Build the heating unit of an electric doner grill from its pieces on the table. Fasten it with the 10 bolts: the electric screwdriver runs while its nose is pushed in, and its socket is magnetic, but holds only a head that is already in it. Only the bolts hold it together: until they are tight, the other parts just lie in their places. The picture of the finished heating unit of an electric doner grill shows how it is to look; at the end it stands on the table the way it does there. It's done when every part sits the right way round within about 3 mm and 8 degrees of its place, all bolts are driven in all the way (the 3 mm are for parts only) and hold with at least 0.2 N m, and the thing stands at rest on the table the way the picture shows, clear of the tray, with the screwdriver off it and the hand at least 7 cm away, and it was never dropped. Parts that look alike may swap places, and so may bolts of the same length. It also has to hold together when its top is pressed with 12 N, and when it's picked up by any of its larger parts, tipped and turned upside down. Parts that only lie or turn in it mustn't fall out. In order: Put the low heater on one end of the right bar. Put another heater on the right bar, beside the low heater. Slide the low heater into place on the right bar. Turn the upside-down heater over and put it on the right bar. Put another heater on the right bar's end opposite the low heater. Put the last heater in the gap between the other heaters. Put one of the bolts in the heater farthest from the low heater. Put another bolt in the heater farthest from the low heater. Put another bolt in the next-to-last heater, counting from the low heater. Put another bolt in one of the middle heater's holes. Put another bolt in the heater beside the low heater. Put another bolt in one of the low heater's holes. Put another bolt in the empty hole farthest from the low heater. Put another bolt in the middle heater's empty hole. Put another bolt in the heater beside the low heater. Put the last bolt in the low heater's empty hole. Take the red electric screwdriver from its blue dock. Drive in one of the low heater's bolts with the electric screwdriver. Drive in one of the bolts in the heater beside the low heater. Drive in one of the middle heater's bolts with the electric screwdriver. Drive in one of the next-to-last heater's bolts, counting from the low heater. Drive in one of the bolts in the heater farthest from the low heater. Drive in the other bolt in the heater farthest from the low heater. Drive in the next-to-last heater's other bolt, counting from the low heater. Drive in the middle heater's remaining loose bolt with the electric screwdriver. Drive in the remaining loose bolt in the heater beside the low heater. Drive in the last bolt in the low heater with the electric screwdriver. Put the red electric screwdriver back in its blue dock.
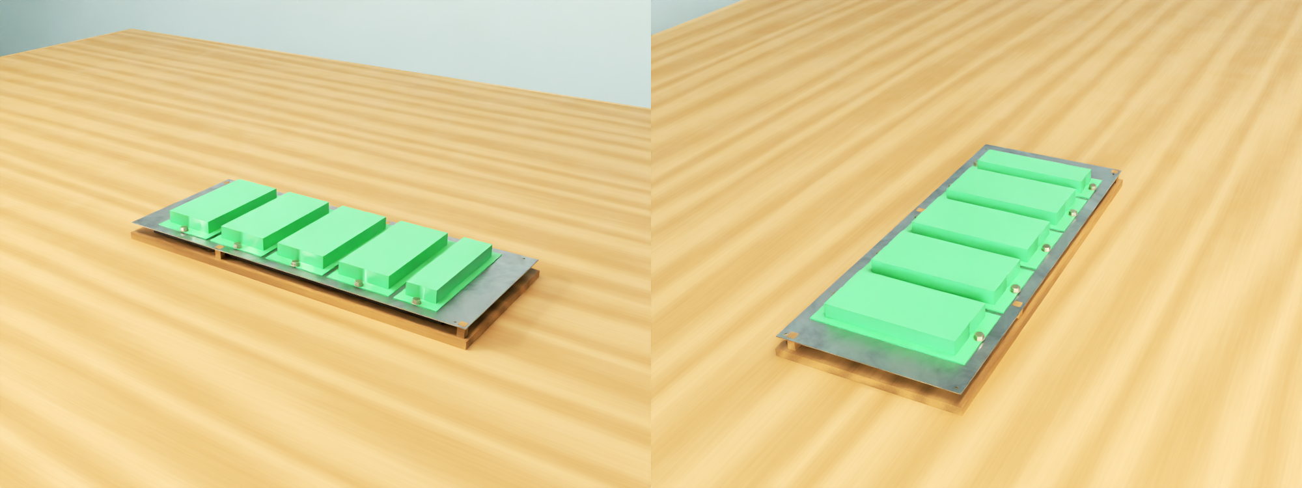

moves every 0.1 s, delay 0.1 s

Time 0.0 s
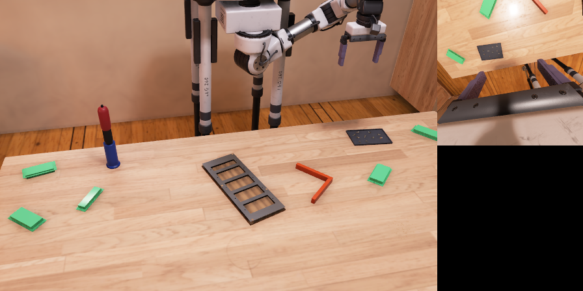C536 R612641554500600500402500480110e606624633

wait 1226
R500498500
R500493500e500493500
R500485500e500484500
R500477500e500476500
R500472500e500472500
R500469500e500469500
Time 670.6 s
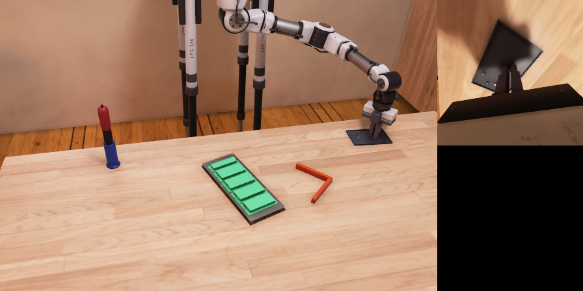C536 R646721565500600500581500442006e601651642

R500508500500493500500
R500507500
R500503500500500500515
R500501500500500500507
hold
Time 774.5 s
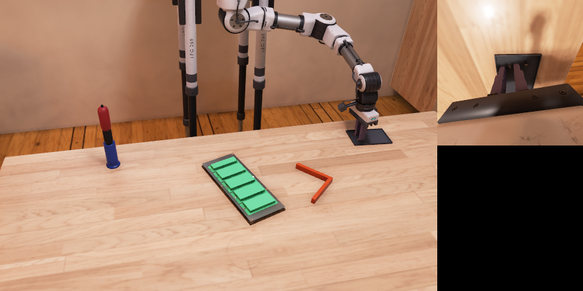C536 R632720562515599506469499595017e602642645

R501498500510500472500e503483479
R501497500510500472500
R500496500509500472500
R500496500509500472500
R500496499509500473500
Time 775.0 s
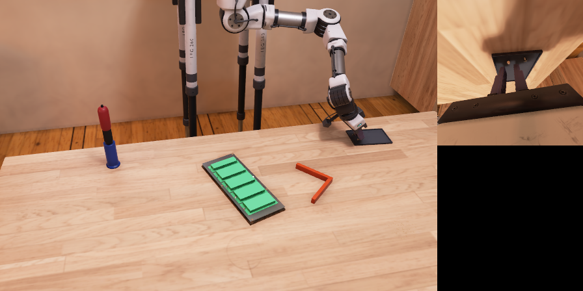C536 R632719563559578520468500595017e603637632

R499496499509500474500
R499498499507500479500
R499501500505500485500
R500503500503500491500
hold
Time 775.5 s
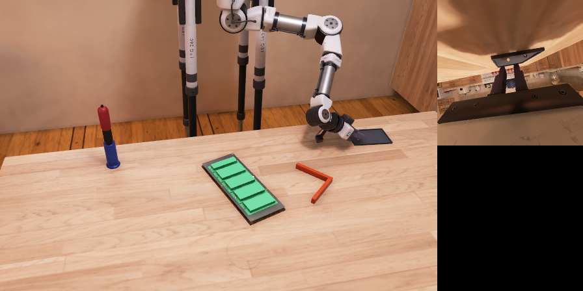C536 R632718562583549528468500595017e601640619

hold
hold
hold
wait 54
R500502500500499500494
R500507501500497500500
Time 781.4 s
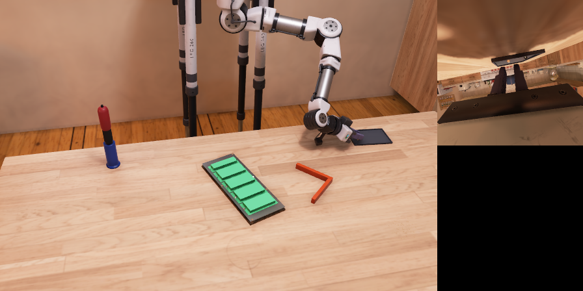C536 R632718562584547528468500595017e601640619

R500509500
R500508500501498500504
R500505499
R500503500500500500500
hold
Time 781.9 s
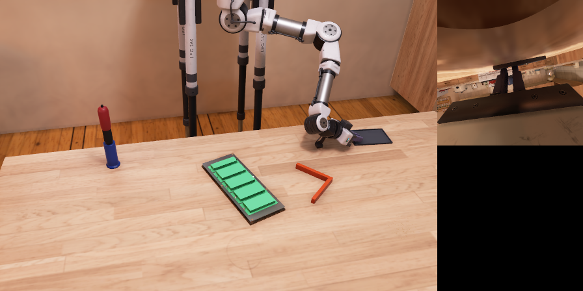C536 R632721562583546531465499594011e600643617

hold
hold
R499501500500500500489
hold
hold
hold
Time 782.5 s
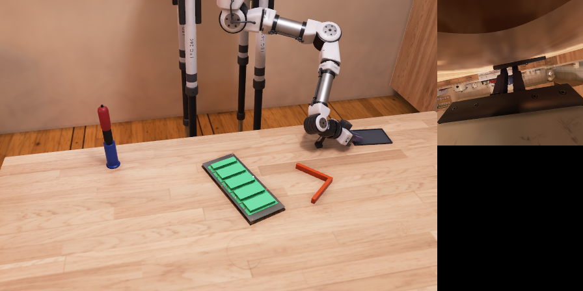C536 R632721562583546531465500594009e600643617

R500501500500500501500
hold
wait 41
R500499500
R500490501
R498481500500503500500e503483504
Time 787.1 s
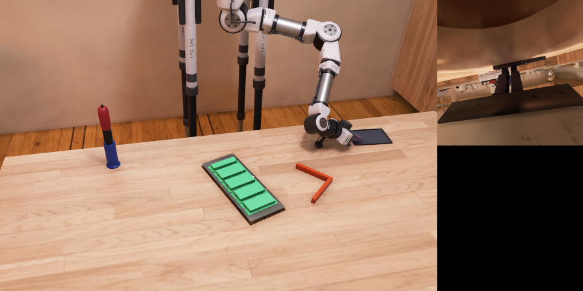C536 R632721562583547531465499594006e601642618

R493473495500510500500
R487474489500518500500
R482483485500524500500
R479494483500528500500
R478498483500530500500
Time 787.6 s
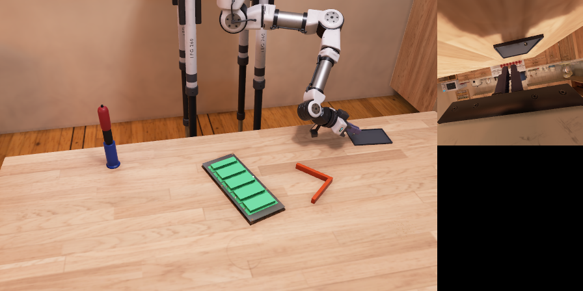C536 R626711558588547508491499600006e602630622

R477498484500530500500
R476497484500530500500
R476498484500530500500e501488521
R475498483500530500500e501492525
R474498483500530501500e501499532
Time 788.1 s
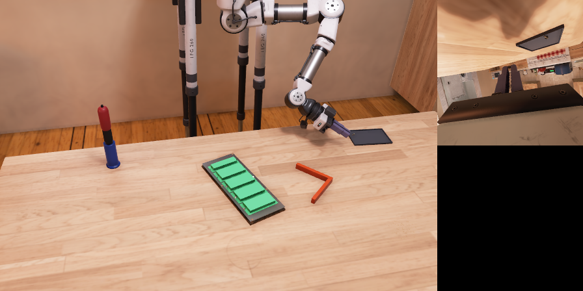C536 R614710550580547463543499590006e603622631

R473496483500530500500e501497531
R473496484499530500500e499495530
R473497485499530500500e498498532
R473499487500530501500
R472496487500531500500
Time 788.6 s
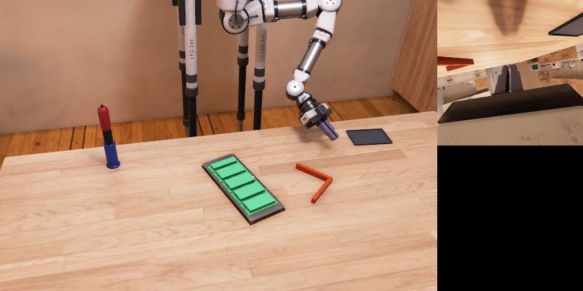C536 R600708542551547428582499557006e602620645

R472497487500531500500
R471497486500530501500
R471496487500530501500
R471496488499530500500
R472497490499530500500
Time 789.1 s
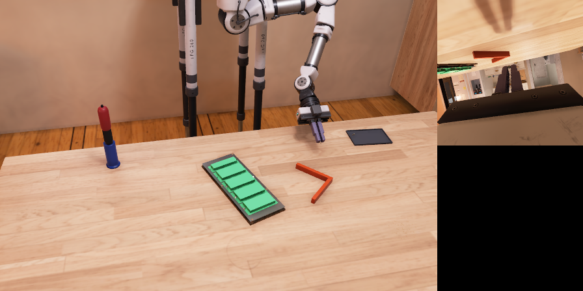C536 R585706535507547412600499508006e601621654

R472498491500530501500
R473498492501530500500
R473498491501530500500
R470499490501530500500
R465500490503529499500
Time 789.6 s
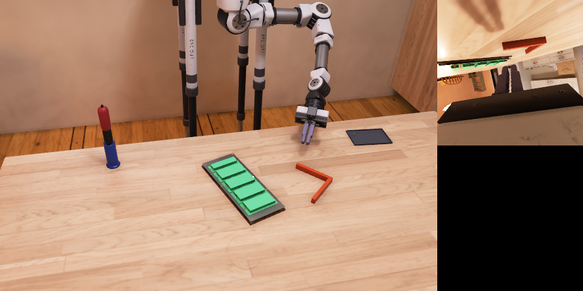C536 R571705531462548421590499456006e599646660

R460501489506528496500
R455501486509527492500
R452502484511524488500
R450502482513519484500
R450502482514515482500
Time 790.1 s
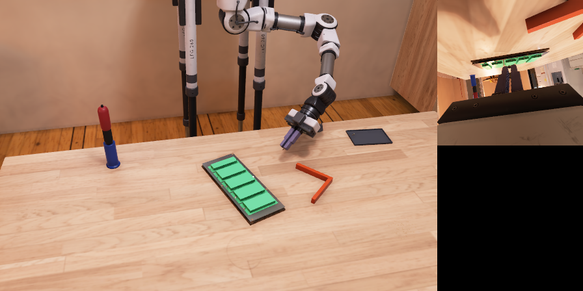C536 R549706524439563453561499421006e603635631

R451502480514510479500
R453504480514507477500
R452503479514504476500
R452502480514502475500e440455417
R453501480514500474500e442481428
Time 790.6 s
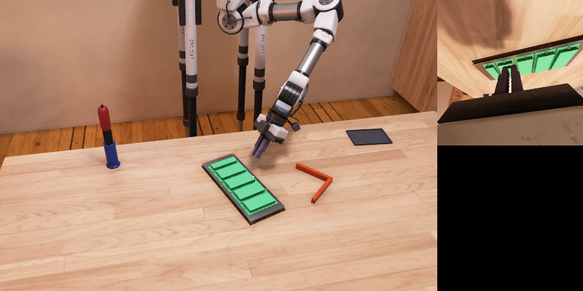C536 R524708514463591480548500412006e583604586

R455501481513500474500e445505436
R457502482514500474500e438512440
R459503483513499475500
R463507486512499478500
R471513490509500484500
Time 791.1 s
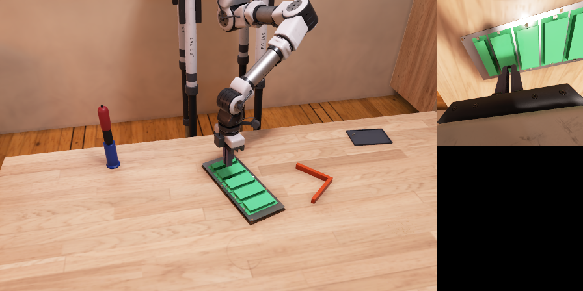C536 R502709504507600503549500413006e551608557

R484517494505500491500
R495517497
R500511500
hold
hold
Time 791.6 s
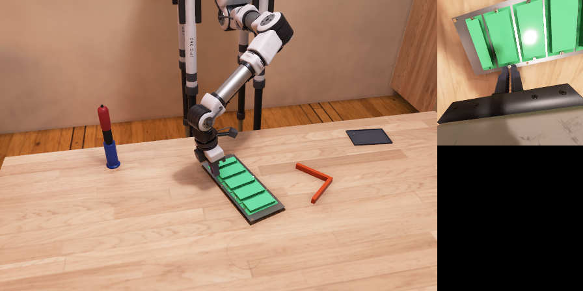C536 R497715502518598510549500413006e542613552

hold
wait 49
R500501500
R500505500
R501509501
R501509501
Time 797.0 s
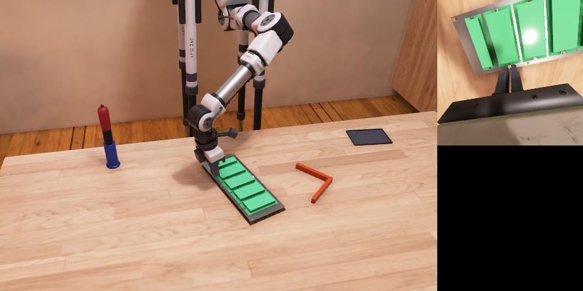C536 R497716503518598510549500413006e542614552

R500506501
R500504501
R500503500
R500502499
R499502499
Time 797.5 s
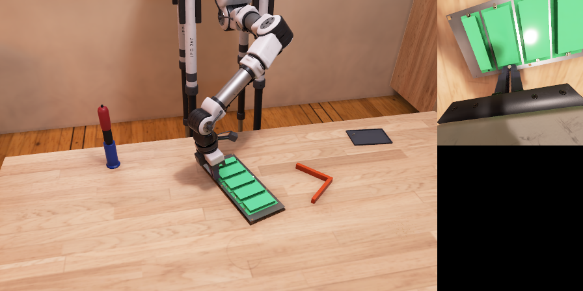C536 R497719503518598510549500413006e542616551

R500501499
R501500499
R501500500
R501500502
R500501502
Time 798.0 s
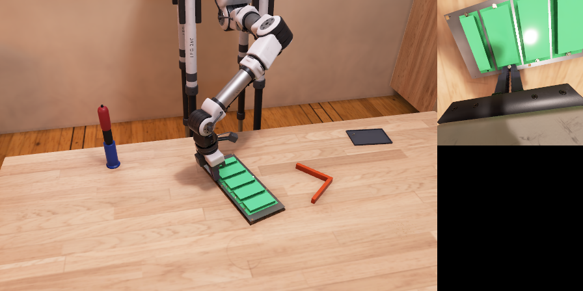C536 R497719503518598510549500413006e542616551

R499501501
R499501499
R500501498
R501502498
R502503499
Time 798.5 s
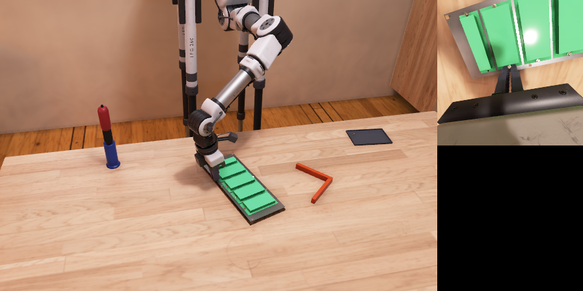C536 R497720503518598510549500413006e541616551

R502503500
R501503501
R500503500
R499504500
R500504499
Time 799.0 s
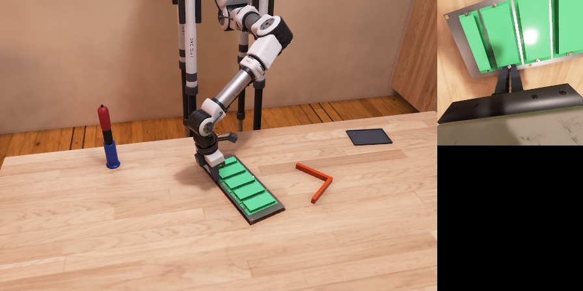C536 R497720503518598510549500413006e541616551

hold
R501504499
R502503500
R502503501
R501503501
hold
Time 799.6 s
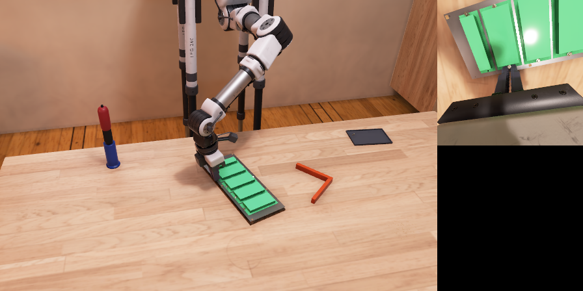C536 R497720503518598509549500413006e542616551

R500503501
R500504501
hold
hold
hold
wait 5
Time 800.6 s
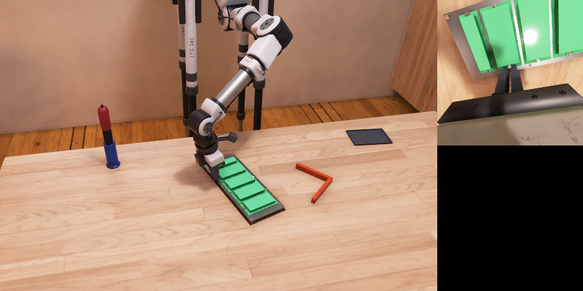C536 R497720503518598509549499413006e541616551

R500504501501500500514
R500504501501500500510
hold
hold
hold
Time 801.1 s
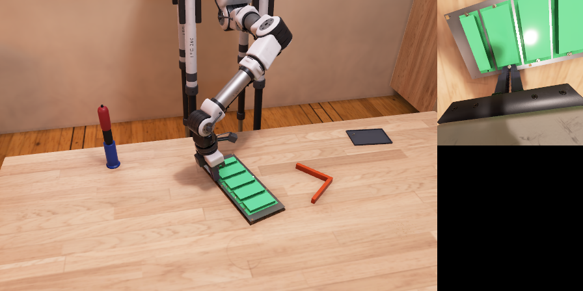C536 R496720503518598510549500413015e541616551

hold
hold
hold
hold
hold
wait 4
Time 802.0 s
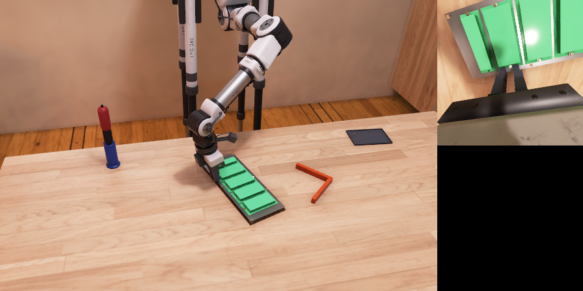C536 R496720503518598510549500413016e541616551

hold
hold
hold
hold
hold
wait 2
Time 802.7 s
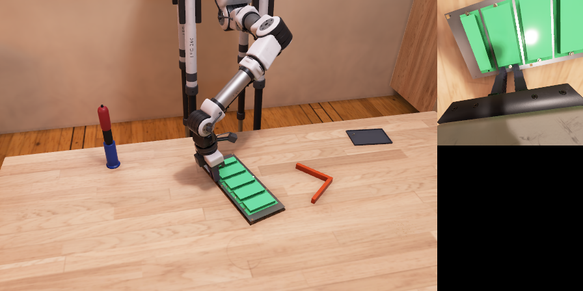C536 R496720503518598510549500413016e541616551

hold
hold
hold
hold
hold
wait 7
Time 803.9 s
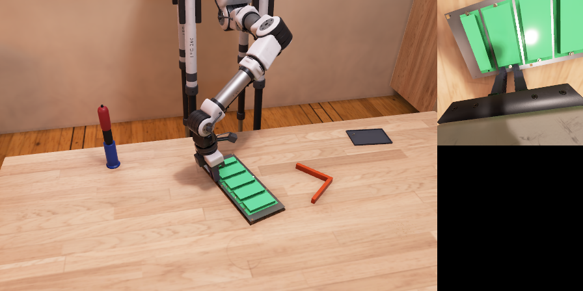C536 R496720503518598510549500413016e541616551

hold
hold
hold
hold
hold
hold
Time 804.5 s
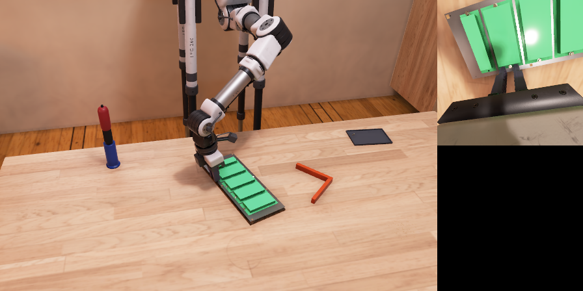C536 R496720503518598510549500413016e541616551

hold
hold
hold
hold
hold
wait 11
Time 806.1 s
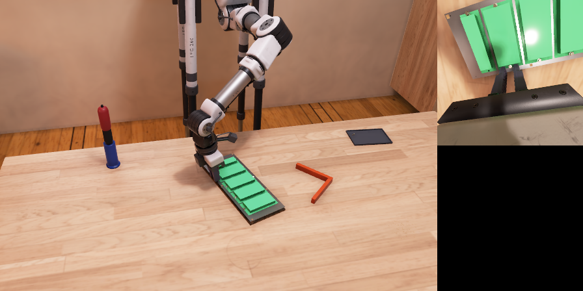C536 R496720503518598510549500413016e541616551

hold
hold
hold
hold
hold
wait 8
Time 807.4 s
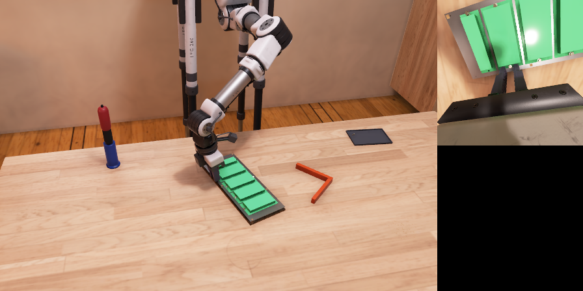C536 R496720503518598510549500413016e541616551

hold
hold
hold
hold
hold
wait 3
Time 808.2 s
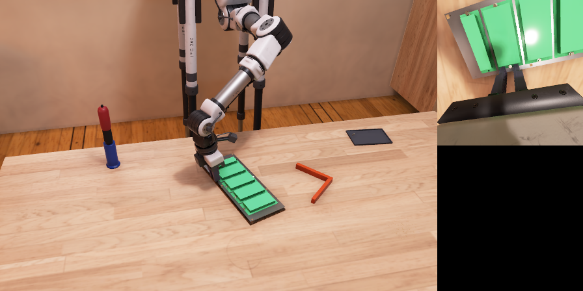C536 R496720503518598510549500413016e541616551

hold
hold
hold
hold
hold
hold
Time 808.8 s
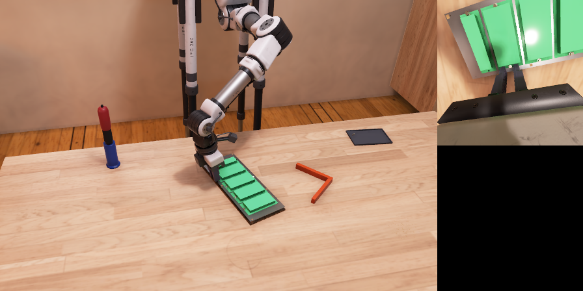C536 R496720503518598510549500413016e541616551

hold
hold
hold
hold
hold
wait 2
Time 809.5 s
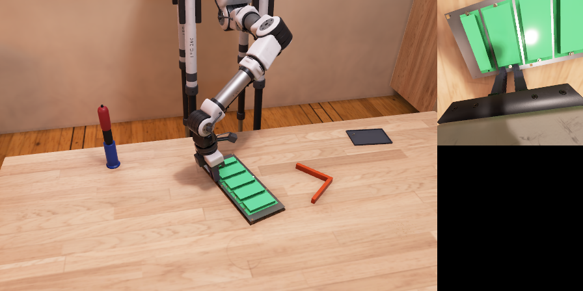C536 R496720503518598510549500413016e541616551

hold
hold
hold
hold
hold
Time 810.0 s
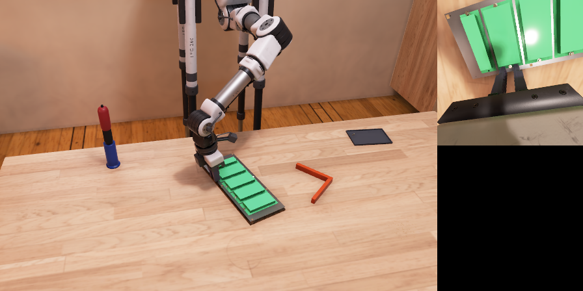C536 R496720503518598510549500413016e541616551

hold
hold
hold
hold
hold
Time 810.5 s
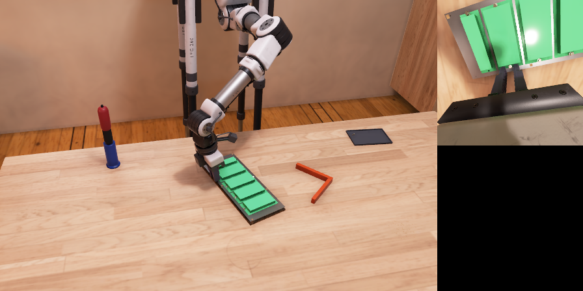C536 R496720503518598510549500413016e541616551

hold
hold
hold
hold
hold
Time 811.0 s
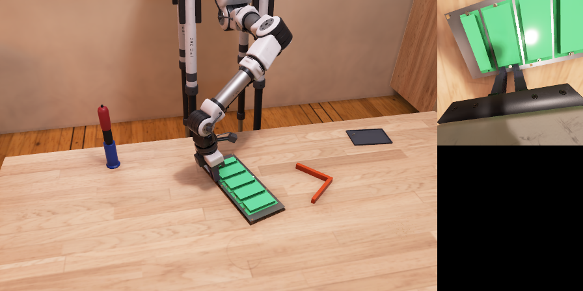C536 R496720503518598510549500413016e541616551

hold
hold
hold
hold
hold
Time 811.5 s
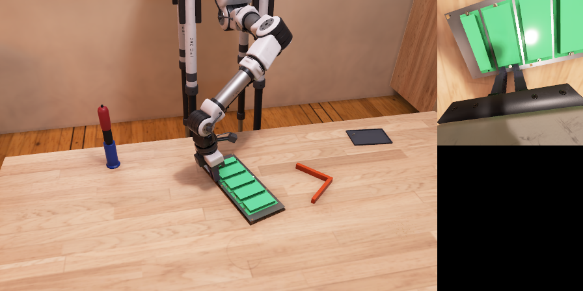C536 R496720503518598510549500413016e541616551

hold
hold
hold
hold
hold
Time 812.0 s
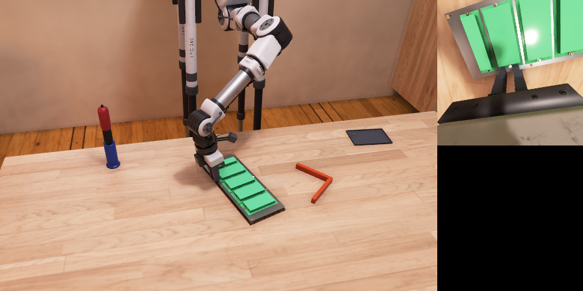C536 R496720503518598510549500413016e541616551

R501496499
R500486499500500500504
R508476500
R520471504499500501500
R537477507499500502500
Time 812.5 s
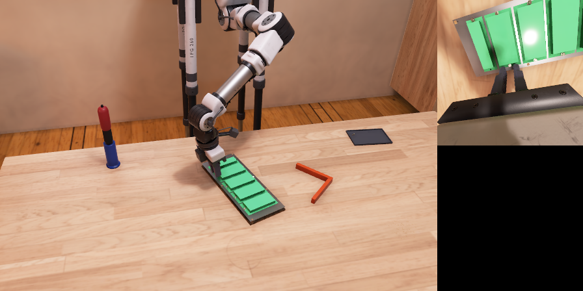C536 R500712503518598509549500413018e545611554

R550486510499500502500e546493524
R556494513499500502497
R554496516
R552495516499501502500
R553495514e537496532
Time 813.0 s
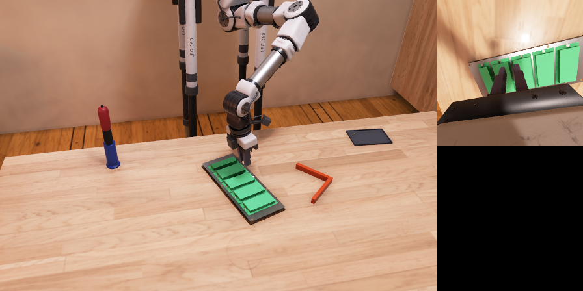C536 R526707510514599507548499412017e567606567

R555497514499500502500e540505535
R555498517
R554498519499500502500
R554497520499500502500
R553498521499500502500
